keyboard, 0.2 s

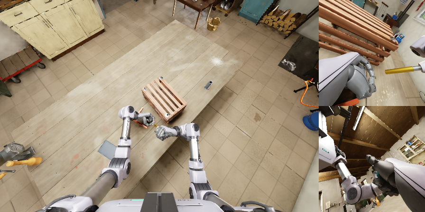R -19 612 22, -72 -2 -69, -52 -64 57, 0, tips 68 94 80, 21 32 66, 5 29 60, -10 27 56, -27 38 70. L -53 802 160, 56 51 -66, -58 -33 -74, 0, tips 15 -40 108, 21 -51 110, 5 -44 68, -12 -41 60, -27 -39 55. Base. Head 0 69. Camera 869, 0 93 36, 100 0 0

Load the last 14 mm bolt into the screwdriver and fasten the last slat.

R> f3 s1 L> d8 r8 s2 k1 q1
